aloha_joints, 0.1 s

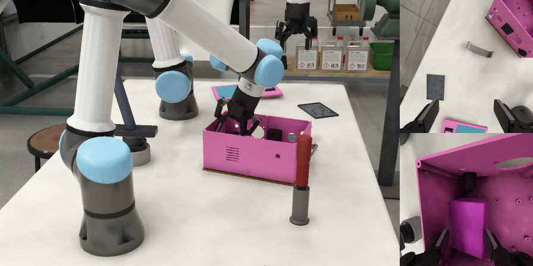R joints 36 12 114 111 71 139, 291 13 101, -39 12 -91, 88 -25 -41, 58. L joints -6 -11 109 98 90 -66, 479 330 282, 0 0 -100, -87 -50 0, 85. Camera 427 -1422 690, -14 91 -38, 99 15 -2
[-0.105, -0.186, 1.907, 1.715, 1.570, -1.154, 1.00, 0.633, 0.214, 1.990, 1.935, 1.238, 2.434, 0.68]

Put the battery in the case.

[-0.105, -0.187, 1.907, 1.715, 1.570, -1.154, 1.00, 0.628, 0.167, 1.936, 1.834, 1.243, 2.430, 0.68]
